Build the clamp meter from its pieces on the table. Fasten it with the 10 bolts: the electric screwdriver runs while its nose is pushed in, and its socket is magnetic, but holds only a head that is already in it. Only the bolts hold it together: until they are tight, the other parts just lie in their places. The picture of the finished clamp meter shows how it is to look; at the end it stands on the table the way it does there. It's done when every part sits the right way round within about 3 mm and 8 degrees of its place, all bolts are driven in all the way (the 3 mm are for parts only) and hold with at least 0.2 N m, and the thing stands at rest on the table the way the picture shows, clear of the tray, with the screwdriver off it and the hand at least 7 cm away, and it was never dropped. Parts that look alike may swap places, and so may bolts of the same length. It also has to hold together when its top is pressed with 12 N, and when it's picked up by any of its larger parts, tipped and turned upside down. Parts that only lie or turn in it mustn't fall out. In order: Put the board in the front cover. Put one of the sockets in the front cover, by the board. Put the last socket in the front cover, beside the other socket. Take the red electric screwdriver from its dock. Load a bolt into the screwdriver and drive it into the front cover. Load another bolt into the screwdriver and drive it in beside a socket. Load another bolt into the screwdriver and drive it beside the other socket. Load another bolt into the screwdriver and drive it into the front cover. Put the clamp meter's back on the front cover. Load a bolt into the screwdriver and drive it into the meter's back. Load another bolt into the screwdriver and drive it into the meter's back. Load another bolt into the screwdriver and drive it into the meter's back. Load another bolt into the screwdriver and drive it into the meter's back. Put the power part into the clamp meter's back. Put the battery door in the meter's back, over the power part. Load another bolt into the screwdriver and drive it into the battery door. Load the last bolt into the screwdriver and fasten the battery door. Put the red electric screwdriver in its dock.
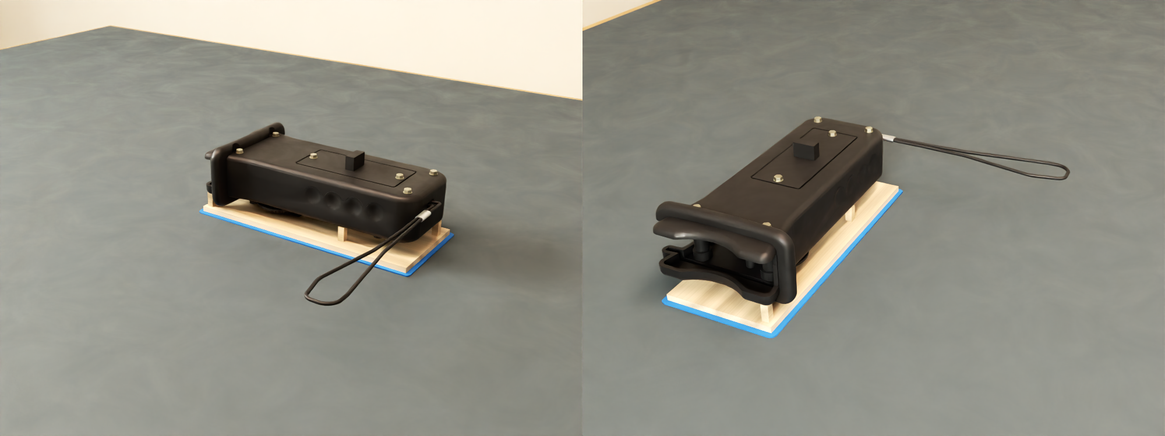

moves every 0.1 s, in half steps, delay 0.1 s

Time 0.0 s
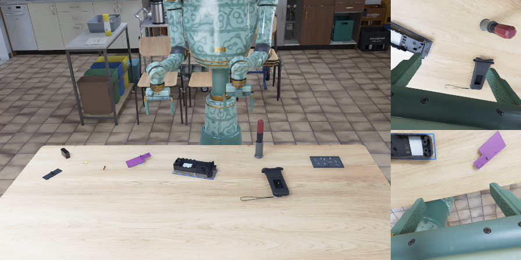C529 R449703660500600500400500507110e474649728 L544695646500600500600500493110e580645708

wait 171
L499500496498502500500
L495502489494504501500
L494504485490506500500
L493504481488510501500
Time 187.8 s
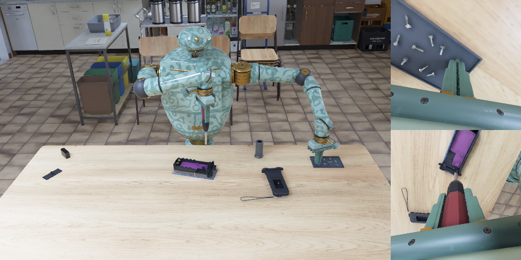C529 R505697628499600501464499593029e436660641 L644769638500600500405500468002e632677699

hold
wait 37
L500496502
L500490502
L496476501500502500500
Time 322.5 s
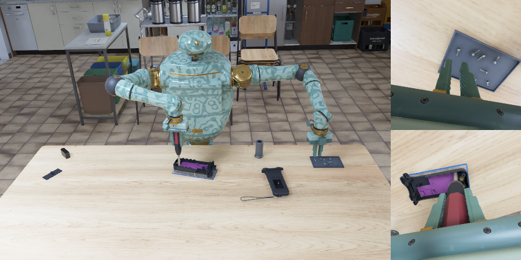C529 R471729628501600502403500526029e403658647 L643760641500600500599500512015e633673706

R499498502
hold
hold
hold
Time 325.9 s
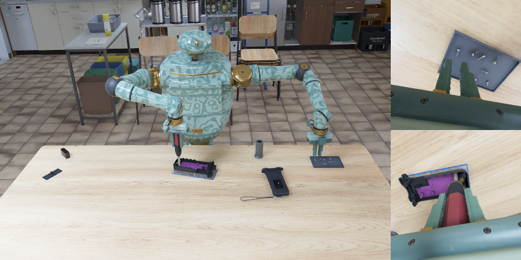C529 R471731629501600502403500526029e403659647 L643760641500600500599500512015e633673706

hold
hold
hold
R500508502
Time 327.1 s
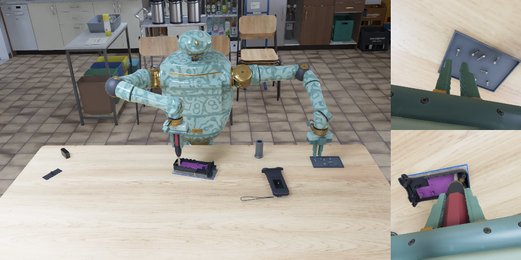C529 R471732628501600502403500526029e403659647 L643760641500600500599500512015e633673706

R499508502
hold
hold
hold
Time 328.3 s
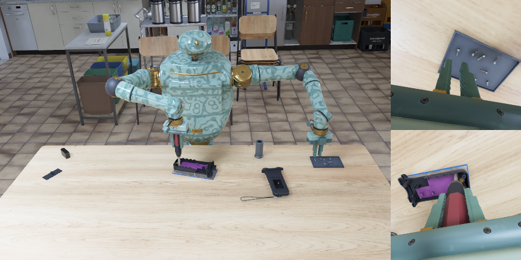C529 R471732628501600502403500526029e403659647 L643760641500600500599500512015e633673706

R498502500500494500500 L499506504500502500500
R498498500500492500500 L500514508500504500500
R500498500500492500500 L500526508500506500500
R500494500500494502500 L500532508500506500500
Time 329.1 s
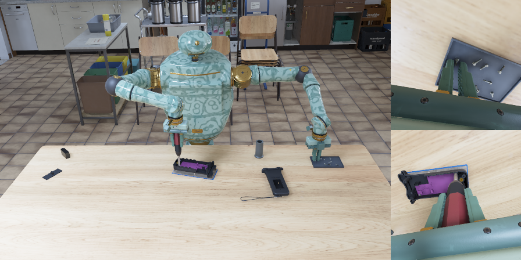C529 R470729629500600502402500520029e403657647 L643768643500600500600500507010e633675704

L498502500
L498500500500500500491
hold
L500498500
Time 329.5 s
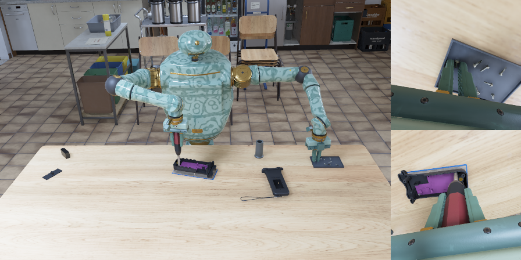C529 R470729629500600502402500520029e403657647 L643769643500600500600500508002e633675704

hold
hold
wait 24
L500494500
L498488500
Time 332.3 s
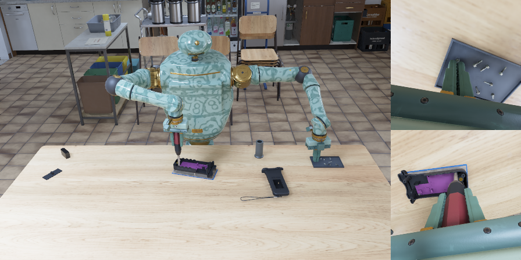C529 R470729629500600502402500520029e403657647 L643769643500600500600500508002e633675704

L498476500500504502500
L496466499500510502500
L481462498501524506500
L464466496503540512500
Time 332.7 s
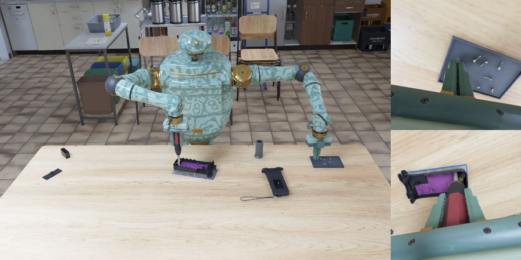C529 R471729629500600502402500520029e403657647 L642763642499600500600501501002e633673706

L450472496502558518500
L439480494499572521500
L436484491496578524500
L433488488494578526500
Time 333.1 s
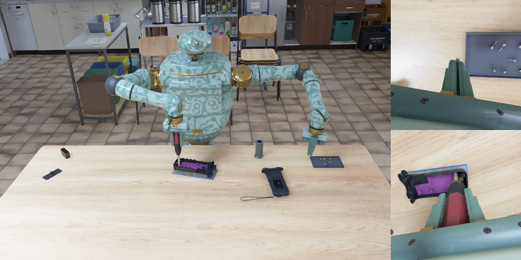C529 R470729629500600502402500520029e403658647 L630757641487599504588514455002e633673705

L433488488490578527500
L434488492488578528500
L434486492484578529500
L434486490480576530500
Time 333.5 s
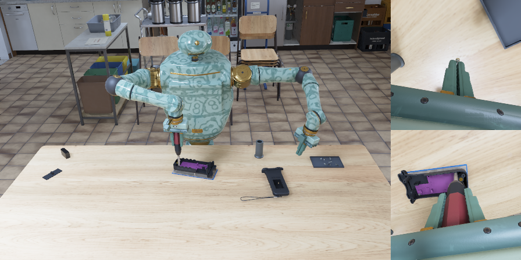C529 R471729629500600502402500520029e403657647 L617755639472596509550523417002e633675702

L432488490477574530500
L430492492475572531500
L430494492471570532500
L428494491467570535500
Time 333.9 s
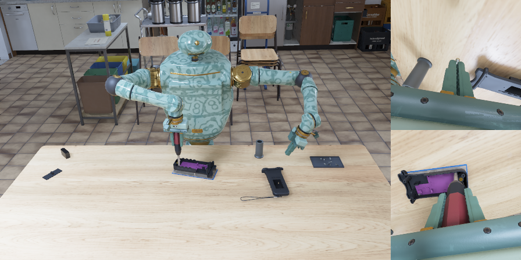C529 R470729629500600502402500520029e403657647 L600753637456588515484509402002e632681696

L432494490465568535500
L434494492463564534500
L434494492461562534500
L432494490458562537500e491520471
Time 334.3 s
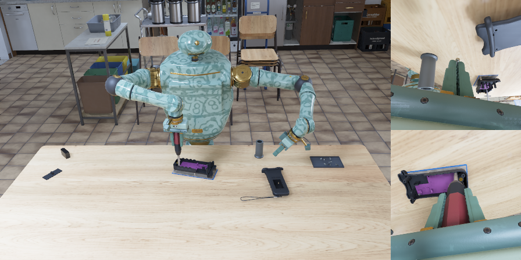C529 R471729629500600502402500520029e403657647 L584751635442579519440474424002e631686691

R500492500 L434494490456560538500
R500486500 L434494492454558538500
R500468502 L435496493450554539500
R500450502 L436496493448550540500
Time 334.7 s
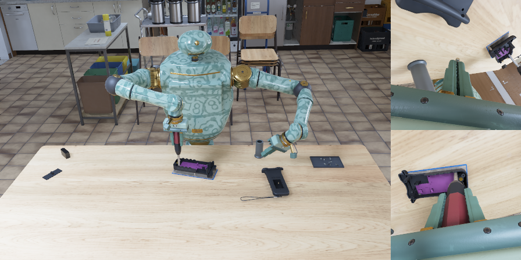C529 R470728628500600502402500520029e403657648 L571751633431569523428440465002e629690686

R508438498 L438498493448548540500
R519432495 L436498491444548541500
R544440495 L436500491443544543500
R567454496 L437502495441540543500
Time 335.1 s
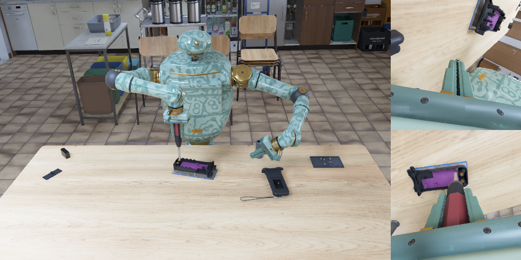C529 R473716628500600502402500520029e405650649 L557750631421556526448417520002e625697681

R588468497 L438502493438538542500
R600480498 L438504493438534542500
R600492498 L434506492437532544500
R600500498 L430504492435528545500
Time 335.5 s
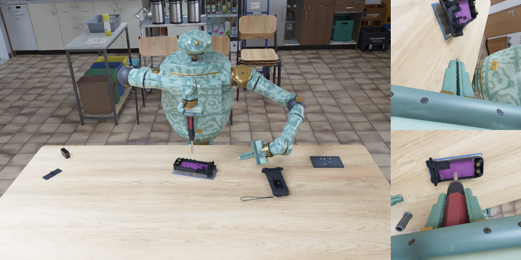C529 R494708627499600503402499520029e427646645 L541752630413539529493431572002e617709675

R598506496 L432504492432524543500
R592510498 L438504491434522543500
R576516500 L444502491444516539500
R556520501 L453502495452512530500
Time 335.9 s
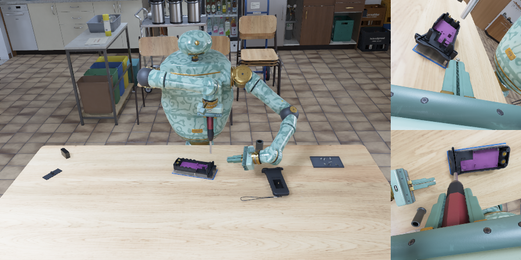C529 R515710626499600503402499520029e447649644 L527753627408522531526476594002e608719671

R531516501 L470500497466506521500
R513512501 L485498498484502510500
R502504501500500498500 L494498499493500504500
R500500502
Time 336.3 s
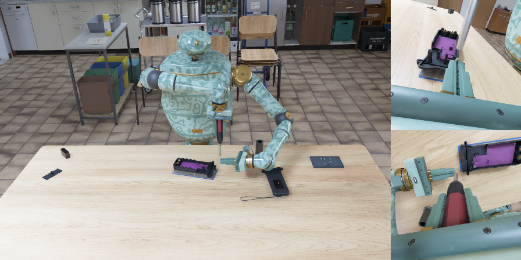C529 R521714626500600503402499520029e451652644 L521753626406516531531500595002e605722670

L500500502500500500500
hold
hold
hold
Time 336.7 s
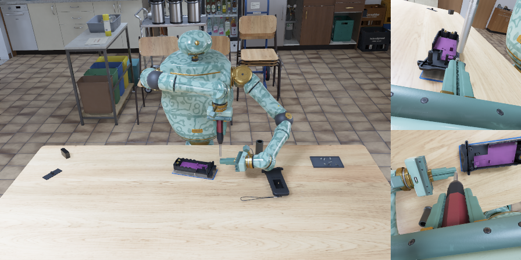C529 R521714626501600503402500520029e451652644 L521753626406516531531501595002e605723670

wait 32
R498502500
R498508500
R498512500
R500512500 L500498500
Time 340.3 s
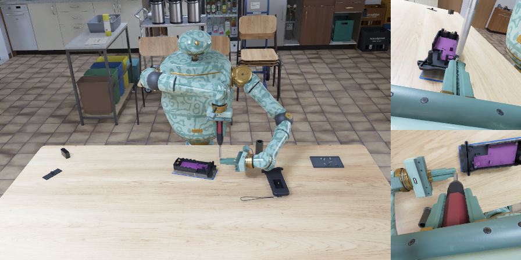C529 R521716626500600503402500520029e451653644 L521753626406516531531501595002e605723670

R500508500
R500506502
R499506502
R499506502
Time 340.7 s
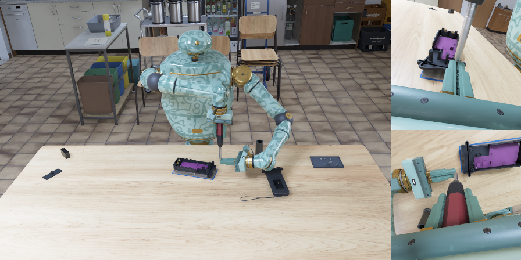C529 R521718626501600503402500520029e451654643 L521754626406517531531501595002e605723670

R500506502
R500508502
R500510502
R500510502
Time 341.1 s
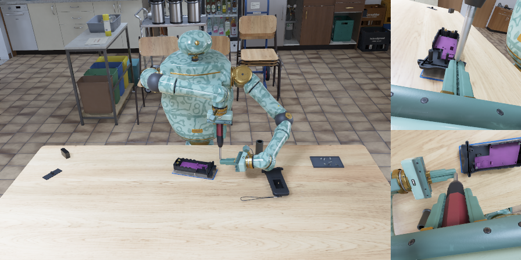C529 R521719626501600503402500520029e451655643 L521754626406517531531501595002e605723670

R500508502
R500506502 L500494502
R500506502
hold
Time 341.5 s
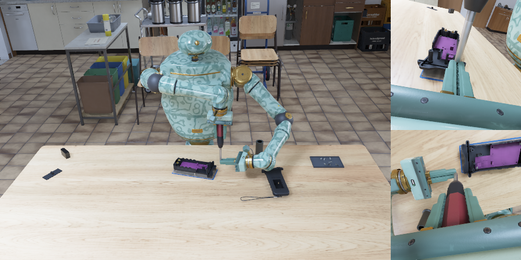C529 R521720626501600503402500520029e451655643 L521753626406517531531501595002e605722670

R500500502
R500494502
hold
hold
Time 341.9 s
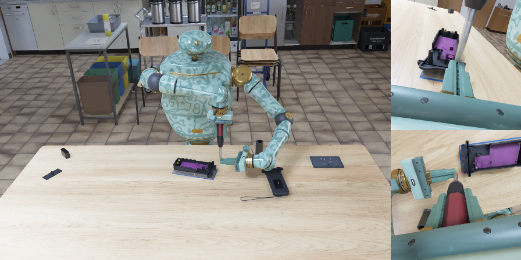C529 R521719626500600503402500520029e452654643 L521753626406517531531501595001e605722670

hold
hold
hold
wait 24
L499496502500500502515
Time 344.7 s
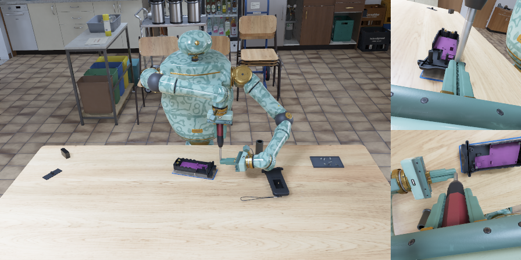C529 R521719626500600503402500520029e452654643 L521753626406517531531501595002e605722670

L499498502500500502513
hold
hold
hold
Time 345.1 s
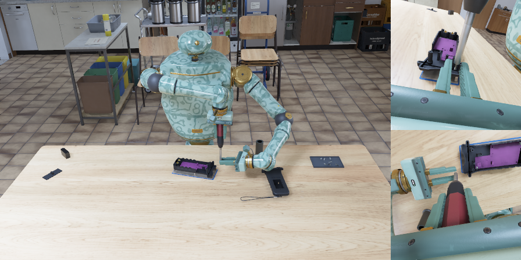C529 R521719626500600503402500520029e452655643 L521753626406516531531501595015e605723670

L502498500
L508496498
R496496501 L524494496503500495500
R490494502 L544492495509498487500
R475490508 L567492498517496477500
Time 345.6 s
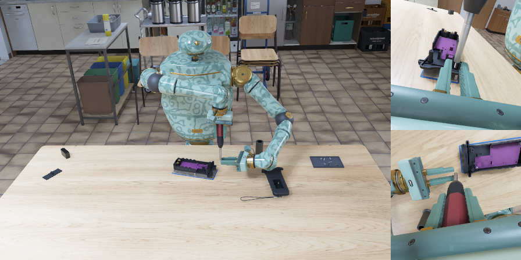C529 R521719626501600503402500520029e450655643 L525752626407518531531498595015e608720671

R457484517 L589494501527492467500
R436478524 L603494508533486457500
R419476530 L611492514536482452500
R410482535 L613492515535478450500
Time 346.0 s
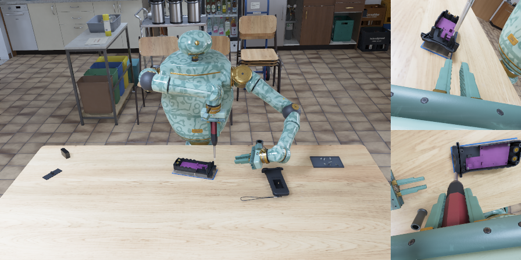C529 R510716630501600502402501520029e436650643 L545751626412537529518471594015e619707676

R407492531 L611494514535476450500
R408502529 L606498513533472451500
R411506530 L604504512531468451500
R418512528 L606508513530466454500
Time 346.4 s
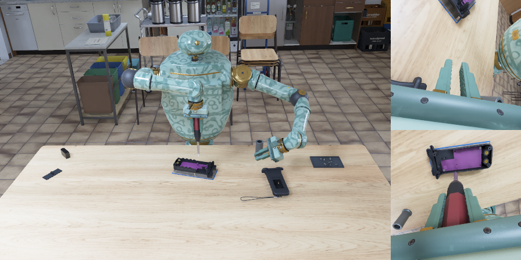C529 R490716636501600502402501520029e416649646 L570750629425561524483447583015e627694684

R430520525 L612510512526462454500
R449528519 L614510513523460453500
R470530512 L615508517522458454500
R485524506 L618510518518454456500
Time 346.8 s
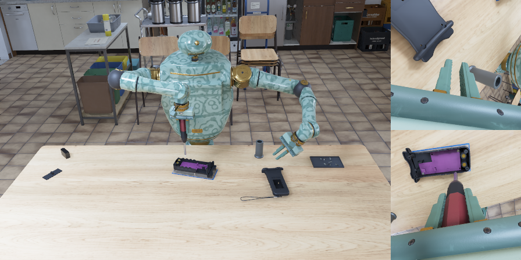C529 R476721641501600502402500520029e405652648 L595752631444581518442446561015e631686691

R494512501 L617512516514452457500
R498504500 L615516515512452458500
L614518513508450457500
L611518514504450458500
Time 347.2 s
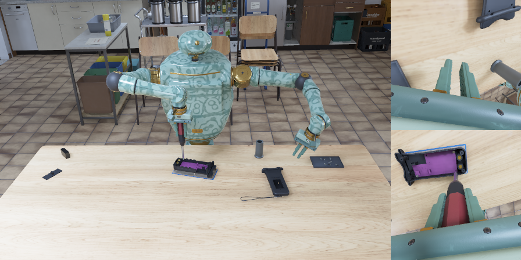C529 R475724641500600502402500520029e405653648 L620755634467594510410465527015e632680697

L610518518501448461500
L603518518498450466500
L592514512497456470500
R500498500 L567510506497470478500
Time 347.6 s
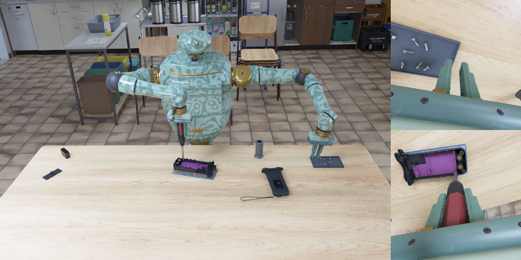C529 R475724641500600502402500520029e404653648 L644759638491600503401491490015e633676701

L540506503497484486500
L516502500498492492500
L504500501
hold
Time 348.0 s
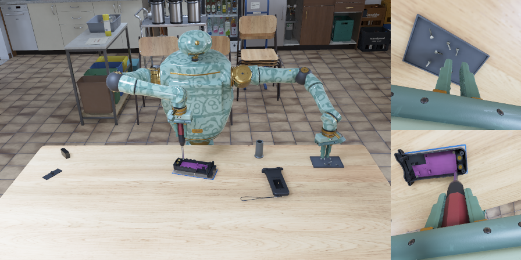C529 R475724641500600502402500520029e405653648 L651760638500600500402500478015e633676701

hold
hold
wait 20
R498500500
R496504501
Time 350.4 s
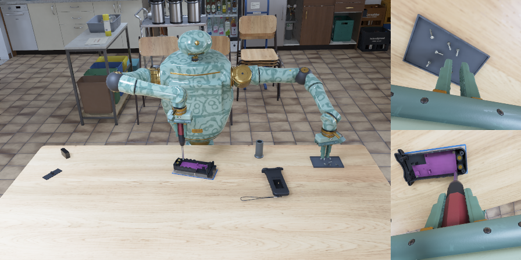C529 R475724641500600502402500520029e404653648 L651760638500600500402500478015e633676701

R496508501
R498508500
R500506500
R500506500
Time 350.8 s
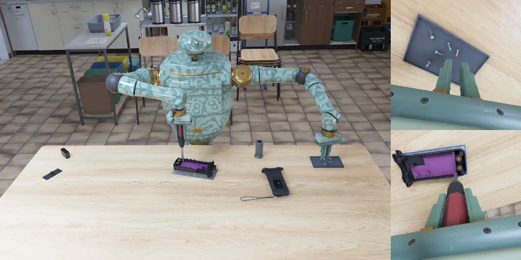C529 R475727641500600503402500520029e404655648 L651760638500600500402500478015e633676701

R500504500
R500502502
R500502502
R499504502
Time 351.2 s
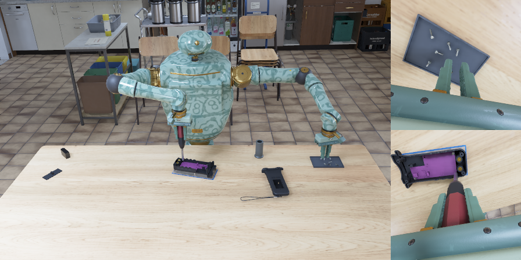C529 R475728641501600502402500520029e404656647 L651760638500600500402500478015e633676701

R499506502
R500506502
R500502502
hold
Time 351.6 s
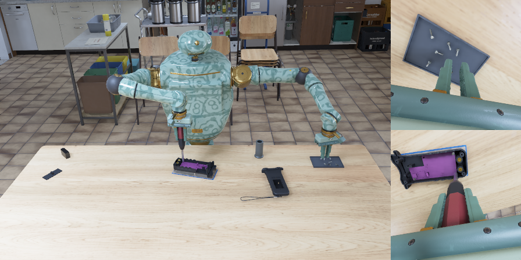C529 R475730641500600502402500520029e405656647 L651760638500600500402500478015e633676701

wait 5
R499502502
R499504502
hold
hold
hold
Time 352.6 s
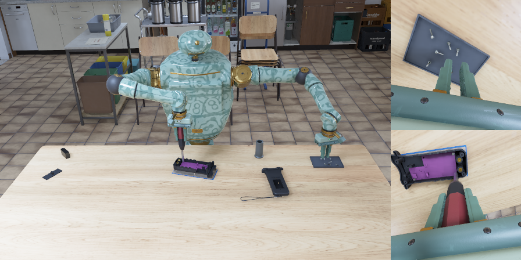C529 R475730641501600502402500520029e404656647 L651760638500600500402500478015e633676701

hold
R500504502 L500498500
R500506502
R499506502
R499506502
hold
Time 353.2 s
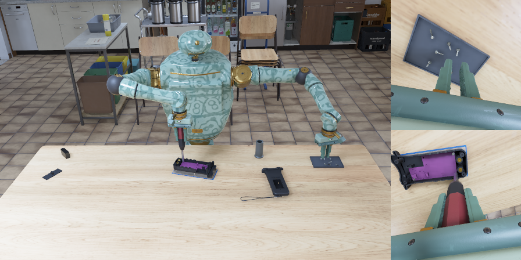C529 R475730641500600502402500520029e405657647 L651760638500600500402500478015e633676701

R499506502
hold
R499506502
hold
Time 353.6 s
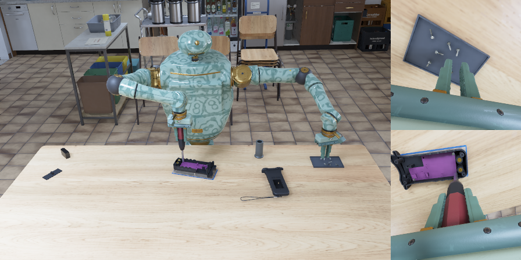C529 R475730641501600502402500520029e405657647 L651760638500600500402500478015e633676701

R499508502
hold
hold
hold
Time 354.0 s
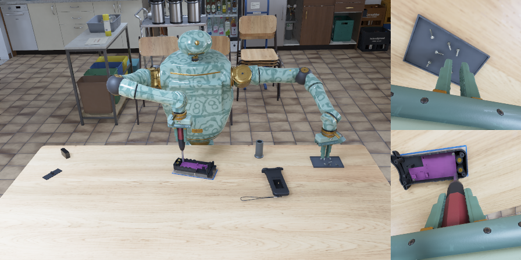C529 R475731641501600502402500520029e405657647 L651760638500600500402500478015e633676701

hold
R500506502
hold
R499506502
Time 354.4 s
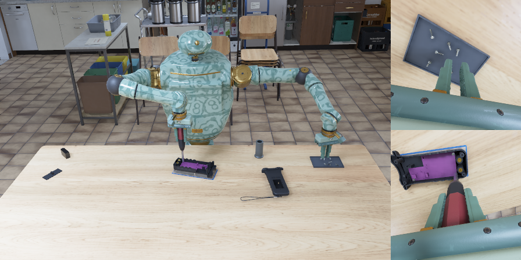C529 R475731641500600502402500520029e405657647 L651760638500600500402500478015e633676701

R499508502
hold
hold
hold
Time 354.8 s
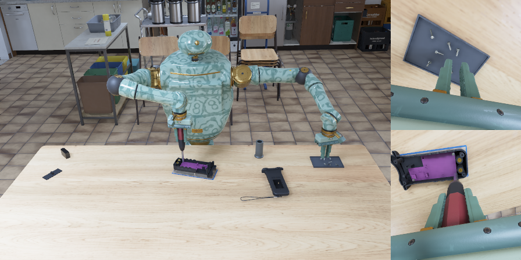C529 R475731641500600502402500520029e405657647 L651760638500600500402500478015e633676701

hold
hold
hold
R499508502
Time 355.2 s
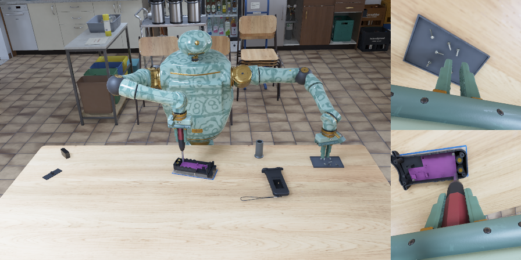C529 R475731641500600502402500520029e405657647 L651760638500600500402500478015e633676701

hold
hold
hold
hold
